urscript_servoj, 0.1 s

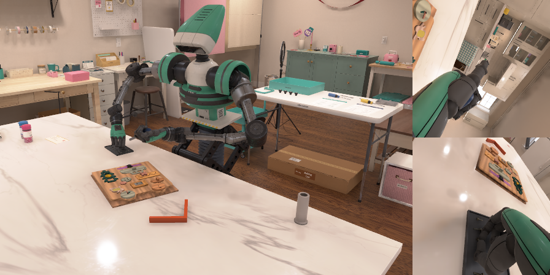R joints 28 84 -52 116 102 -31 -50, 381 -260 -2, 2 5 -100, 49 87 6, 0, tips 18 39 106, 19 52 107, 6 44 66, -10 41 59, -21 41 53. L joints 34 48 -56 118 115 44 82, 550 107 271, 54 -41 73, -83 -13 55, 0, tips 66 -95 79, 21 -40 77, 5 -39 76, -11 -35 72, -29 -43 74. Torso joints 229. Base. Camera 1405 1267 713, -70 -63 -34, -68 74 2
servoj([0.4835, 1.4687, -0.9151, 2.0255, 1.7872, -0.5478, -0.8751]) # right
rq_move(255) # right
set_thumb([0.018, 0.039, 0.106]) # right
set_index([0.019, 0.052, 0.107]) # right
set_middle([0.006, 0.044, 0.066]) # right
set_ring([-0.010, 0.041, 0.059]) # right
set_little([-0.021, 0.041, 0.053]) # right
servoj([0.5877, 0.8432, -0.9817, 2.0526, 2.0043, 0.7651, 1.4241]) # left
rq_move(255) # left
set_thumb([0.066, -0.095, 0.079]) # left
set_index([0.021, -0.040, 0.077]) # left
set_middle([0.005, -0.039, 0.076]) # left
set_ring([-0.011, -0.035, 0.072]) # left
set_little([-0.029, -0.043, 0.074]) # left
set_torso([0.229])
set_base([0.000, 0.000, 0.0000])

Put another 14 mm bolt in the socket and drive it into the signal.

servoj([0.4849, 1.4797, -0.9120, 2.0362, 1.7900, -0.5490, -0.8701]) # right
set_thumb([0.018, 0.041, 0.105]) # right
set_index([0.019, 0.050, 0.106]) # right
set_middle([0.006, 0.044, 0.065]) # right
set_ring([-0.010, 0.041, 0.058]) # right
set_little([-0.021, 0.040, 0.054]) # right
servoj([0.5883, 0.8439, -0.9809, 2.0560, 2.0121, 0.7655, 1.4197]) # left
set_thumb([0.064, -0.095, 0.080]) # left
set_index([0.022, -0.041, 0.072]) # left
set_middle([0.005, -0.041, 0.071]) # left
set_ring([-0.011, -0.036, 0.067]) # left
set_little([-0.029, -0.043, 0.072]) # left
set_base([0.000, 0.000, 0.0001])
